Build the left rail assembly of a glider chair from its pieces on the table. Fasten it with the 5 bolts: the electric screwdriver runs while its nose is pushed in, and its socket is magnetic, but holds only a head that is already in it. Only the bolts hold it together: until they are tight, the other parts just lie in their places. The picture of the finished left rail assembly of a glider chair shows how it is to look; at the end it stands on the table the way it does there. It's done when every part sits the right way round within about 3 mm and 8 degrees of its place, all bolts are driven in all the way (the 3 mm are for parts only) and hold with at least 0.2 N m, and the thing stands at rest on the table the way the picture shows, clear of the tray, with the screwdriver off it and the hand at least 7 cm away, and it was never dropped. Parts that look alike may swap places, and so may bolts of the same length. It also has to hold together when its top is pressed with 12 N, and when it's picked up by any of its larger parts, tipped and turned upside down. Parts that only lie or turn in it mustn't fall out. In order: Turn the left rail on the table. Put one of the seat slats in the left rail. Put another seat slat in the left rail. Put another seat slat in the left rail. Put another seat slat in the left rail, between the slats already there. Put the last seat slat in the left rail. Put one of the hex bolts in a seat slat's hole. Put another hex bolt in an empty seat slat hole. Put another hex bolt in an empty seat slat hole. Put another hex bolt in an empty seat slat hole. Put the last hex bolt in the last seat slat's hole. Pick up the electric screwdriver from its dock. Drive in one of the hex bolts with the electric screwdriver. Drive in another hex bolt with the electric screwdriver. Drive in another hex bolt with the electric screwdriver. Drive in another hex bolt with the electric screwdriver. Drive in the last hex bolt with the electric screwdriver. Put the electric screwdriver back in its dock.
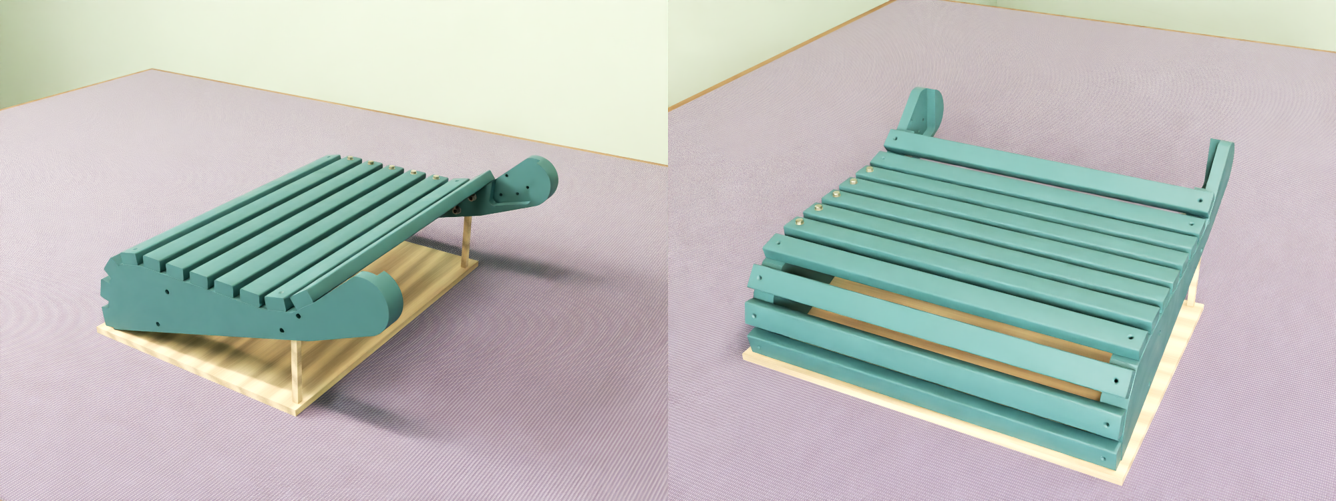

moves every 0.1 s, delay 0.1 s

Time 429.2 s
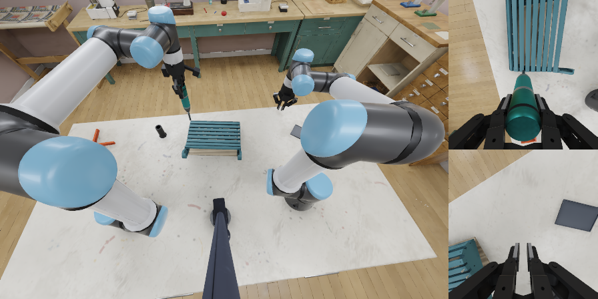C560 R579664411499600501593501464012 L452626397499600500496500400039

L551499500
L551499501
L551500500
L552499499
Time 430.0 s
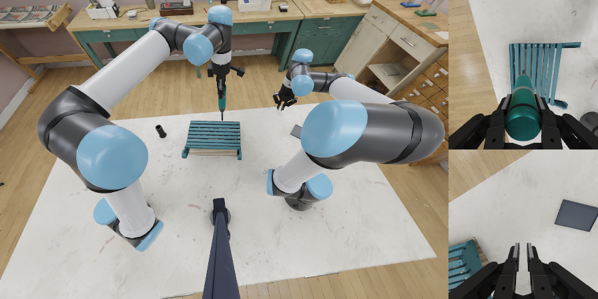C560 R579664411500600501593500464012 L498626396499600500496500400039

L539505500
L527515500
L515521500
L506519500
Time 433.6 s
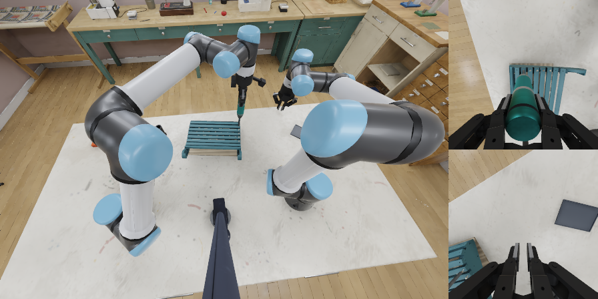C560 R579664411500600501593501464012 L519638396500600500496500400039

L500500500
L500500500
L500499500
hold
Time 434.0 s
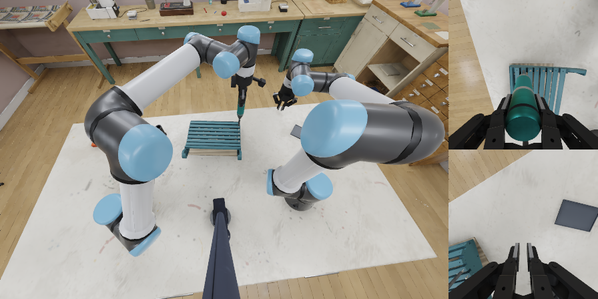C560 R579664411500600501593501464012 L519639396500600500496500400039

hold
hold
hold
hold
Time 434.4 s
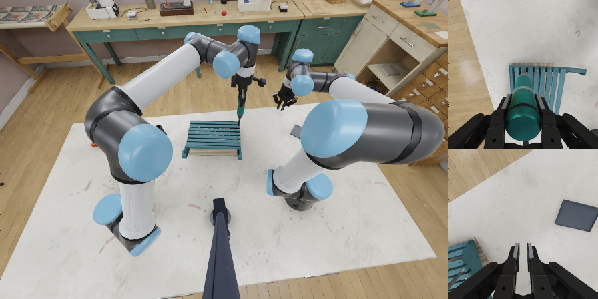C560 R579664411500600501593501464012 L519639396500600500496500400039

hold
L500502500
L500503500
L499504500
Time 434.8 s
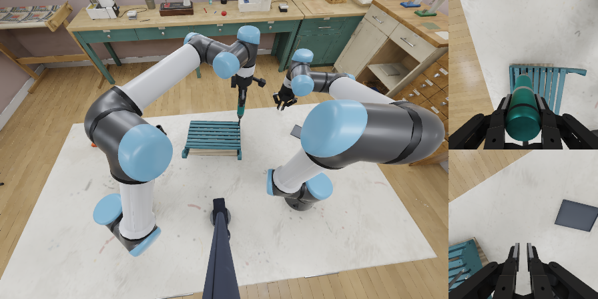C560 R579664411500600501593501464012 L519639396500600500496500400039

L500504500
L500504500
hold
L500503500
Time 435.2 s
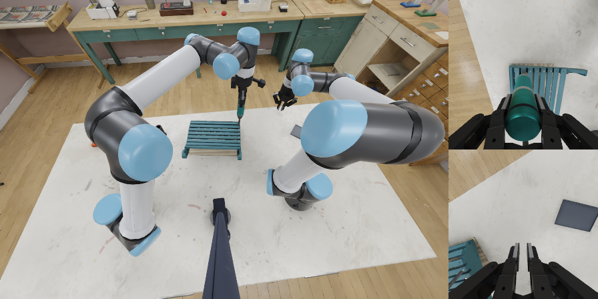C560 R579664411500600501593501464012 L519640396500600500496500400039

L500504500
L500504500
L500504500
hold
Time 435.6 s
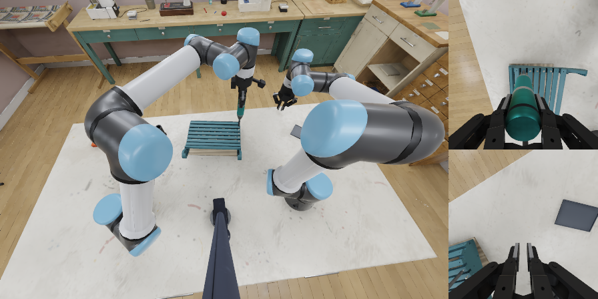C560 R579664411500600501593501464012 L519640396500600500496500400039

L500504500
L500504500
L500504500
hold
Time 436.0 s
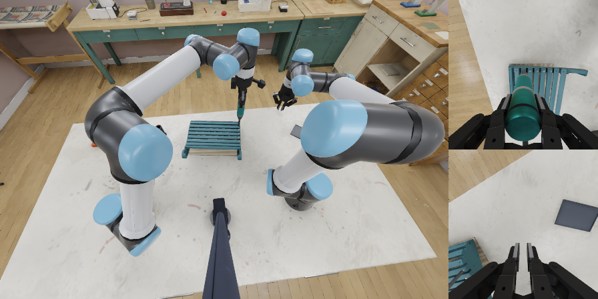C560 R579664411500600501593501464012 L519640396500600500496500400039

L500505500
hold
hold
hold
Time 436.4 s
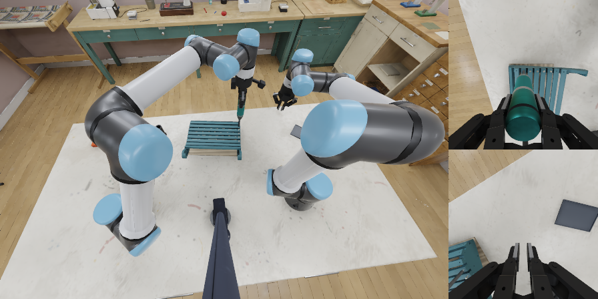C560 R579664411500600501593501464012 L519641396500600500496500400039

hold
L500505500
hold
hold
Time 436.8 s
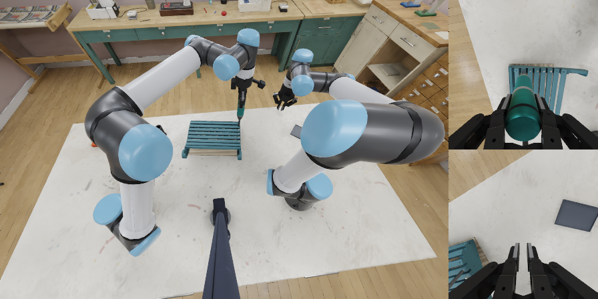C560 R579664411500600501593501464012 L519641396500600500496500400039

hold
hold
hold
hold
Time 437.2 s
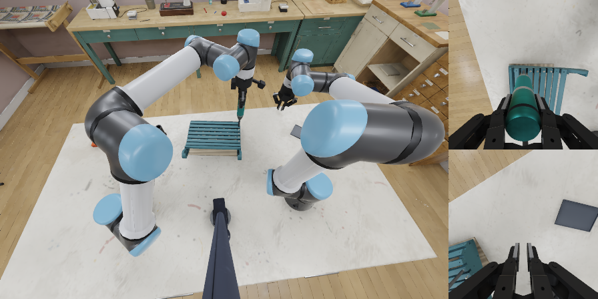C560 R579664411500600501593501464012 L519641396500600500496500400039

L500505500
hold
hold
hold
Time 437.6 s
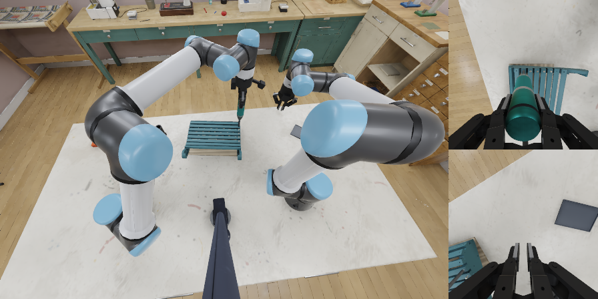C560 R579664411500600501593501464012 L519641396500600500496500400039

hold
L500505500
hold
hold
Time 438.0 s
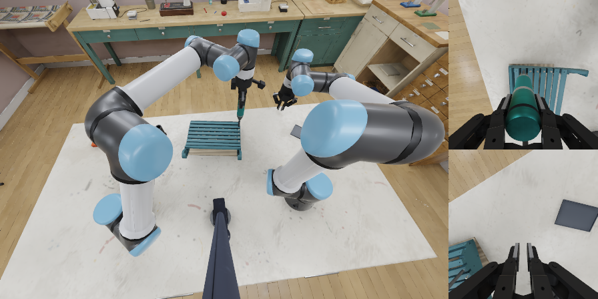C560 R579664411500600501593501464012 L519641396500600500496500400039

hold
L500505500
hold
hold
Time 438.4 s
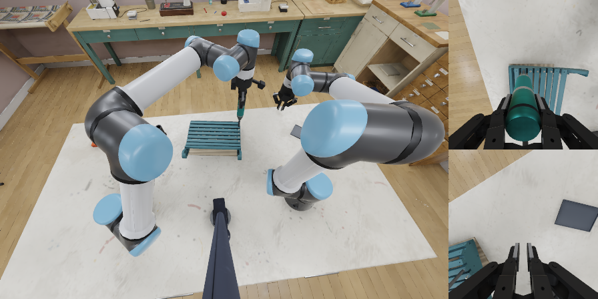C560 R579664411500600501593501464012 L519641396500600500496500400039

hold
hold
L500505500
hold
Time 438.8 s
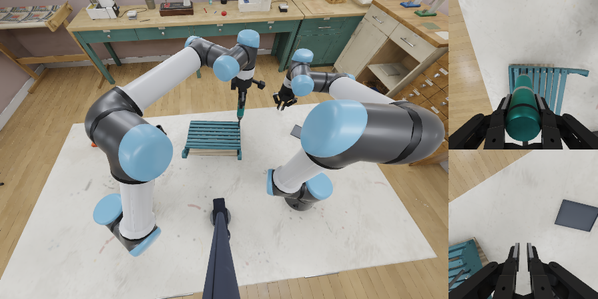C560 R579664411500600501593501464012 L519642396500600500496500400039

hold
hold
hold
hold
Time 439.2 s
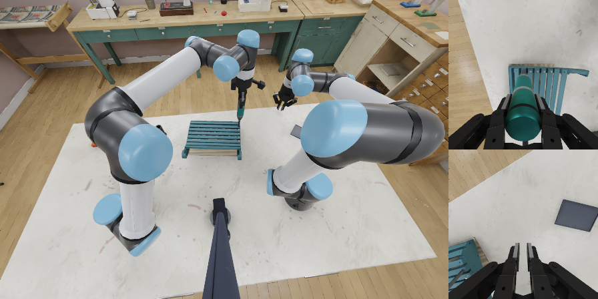C560 R579664411500600501593501464012 L519642396500600500496500400039

L500505500
hold
hold
hold
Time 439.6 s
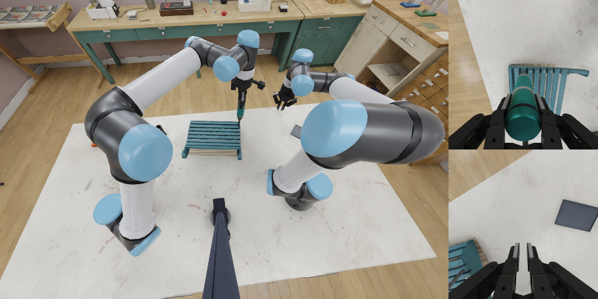C560 R579664411500600501593501464012 L519642396500600500496500400039

hold
hold
L500505500
hold
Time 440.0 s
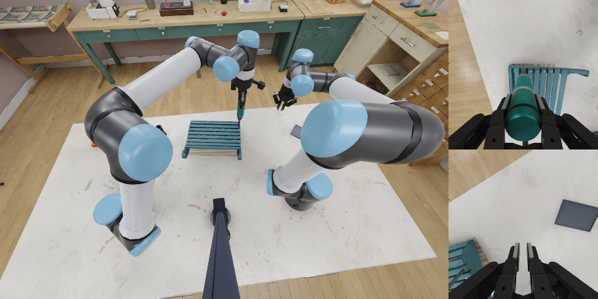C560 R579664411500600501593501464012 L519642396500600500496500400039

hold
hold
hold
hold
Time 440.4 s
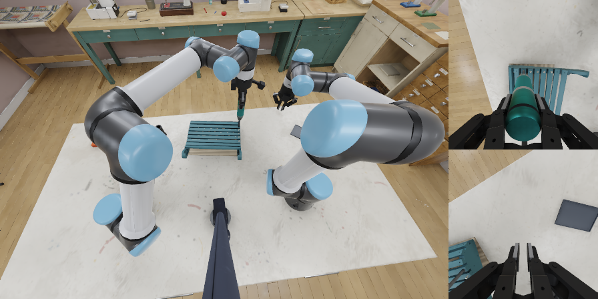C560 R579664411500600501593501464012 L519642396500600500497500400039

hold
hold
hold
hold
hold
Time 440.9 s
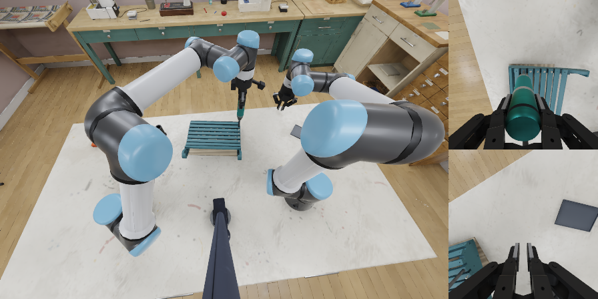C560 R579664411500600501593501464012 L519642396500600500496500400039

hold
hold
hold
hold
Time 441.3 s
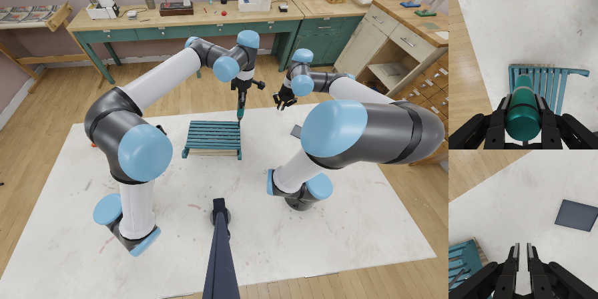C560 R579664411500600501593501464012 L519642396500600500496500400039

hold
hold
hold
hold
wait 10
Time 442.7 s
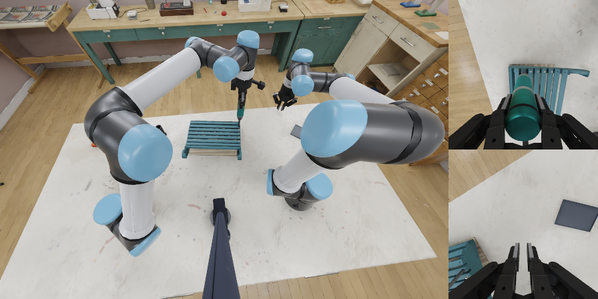C560 R579664411500600501593501464012 L519642396500600500496501400039

hold
hold
L500505500
hold
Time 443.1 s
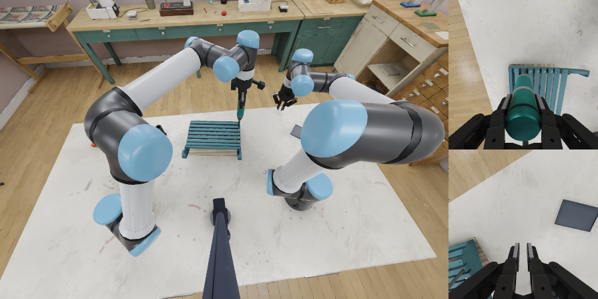C560 R579664411500600501593501464012 L519642396500600500496500400039

hold
hold
hold
hold
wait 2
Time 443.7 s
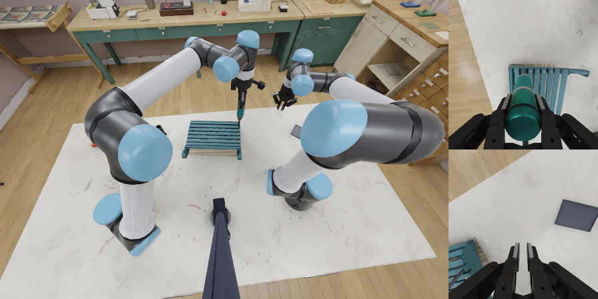C560 R579664411500600501593501464012 L519642396500600501496501400039

hold
hold
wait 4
L500500500
L500489500
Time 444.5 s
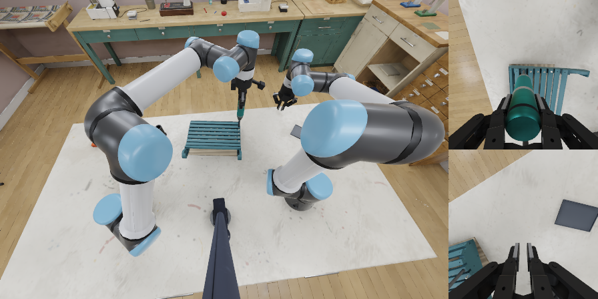C560 R579664411500600501593501464012 L519642397500600500496500400039

L499483496
L499485489
L500490485
L500496486
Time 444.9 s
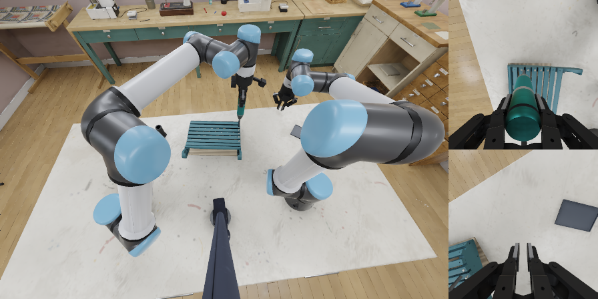C560 R579664411500600501593501464012 L519637393500600500496500400039

L500498491
L500499496
hold
hold
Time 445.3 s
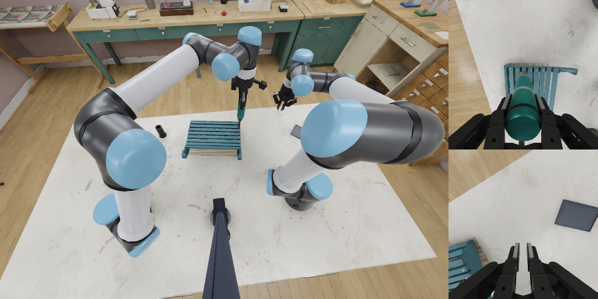C560 R579664411500600501593501464012 L519636390500600500496500400039

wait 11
L500499499
L501500499
L501501500
L500501500
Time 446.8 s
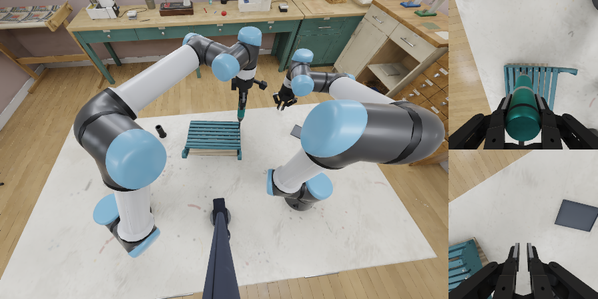C560 R579664411500600501593501464012 L519637390500600500496500400039

L500500499
L500500499
L500501500
hold
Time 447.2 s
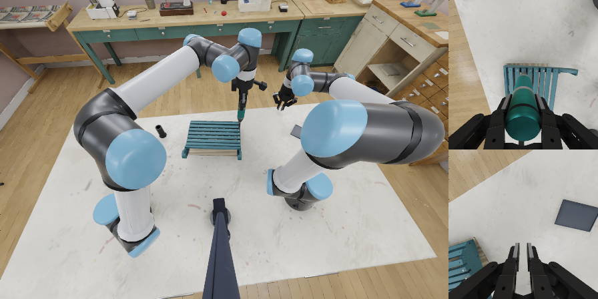C560 R579664411500600501593501464012 L519638390500600500496500400039

L500500500
L500500500
L500500500
L500500500
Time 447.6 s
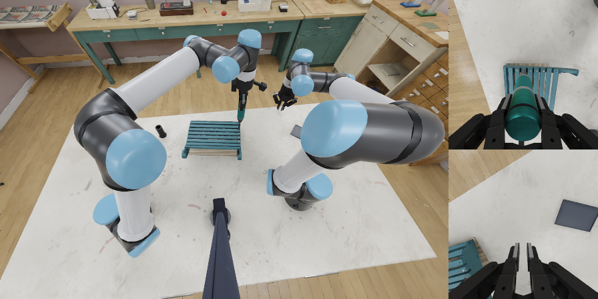C560 R579664411500600501593501464012 L519639390500600500496500400039

L500500500
hold
L500499500
hold
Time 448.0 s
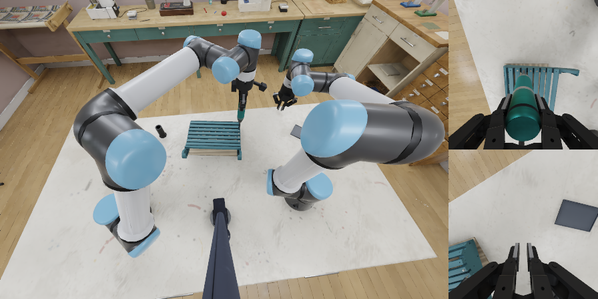C560 R579664411500600501593501464012 L519639390500600501496501400039

hold
hold
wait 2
L500501500
L500503500
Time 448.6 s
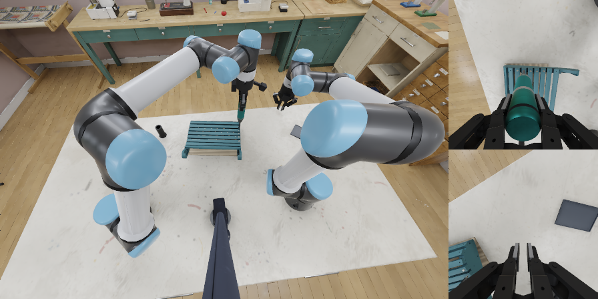C560 R579664411500600501593501464012 L519639390500600501496501400039

L500504500
L500503500
L500503500
L500503500
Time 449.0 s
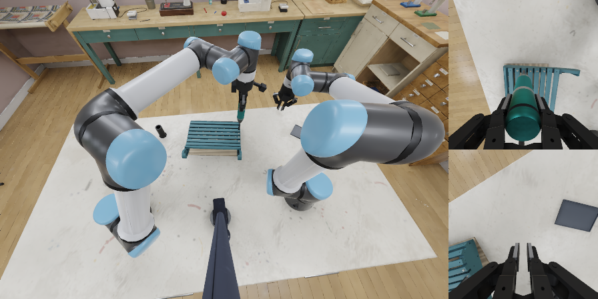C560 R579664411500600501593501464012 L519640390500600501496501400039

L500504500
hold
hold
L500504500
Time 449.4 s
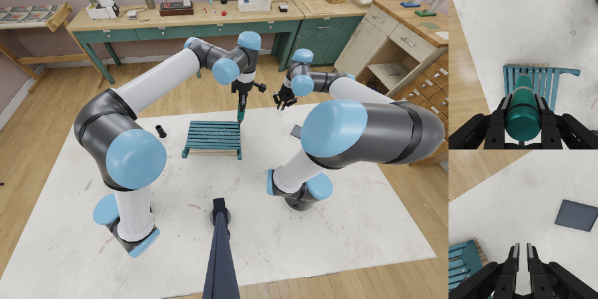C560 R579664411500600501593501464012 L519640390500600500496500400039

hold
L500504500
L500504500
L500505500
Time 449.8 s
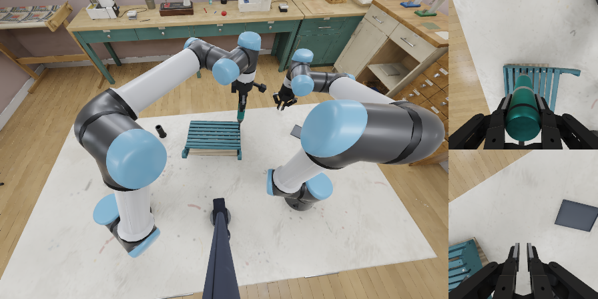C560 R579664411500600501593501464012 L519640390500600500496500400039

hold
hold
hold
L500505500
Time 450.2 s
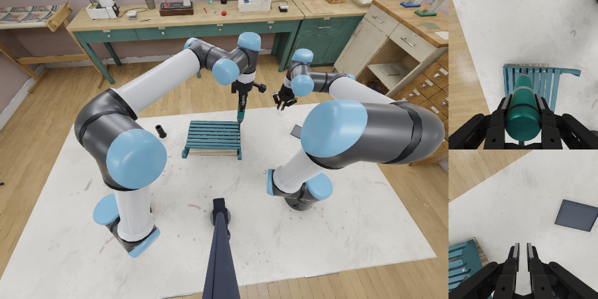C560 R579664411500600501593501464012 L519641390500600500496500400039

hold
hold
hold
hold
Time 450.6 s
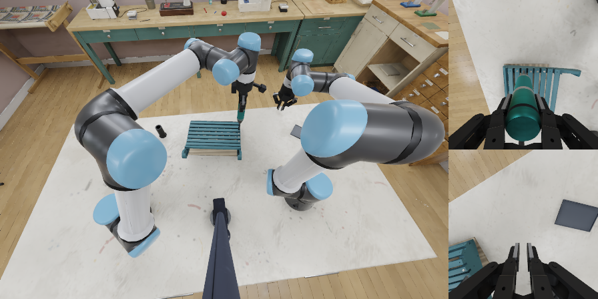C560 R579664411500600501593501464012 L519641390500600500496500400039

L500505499
hold
hold
hold
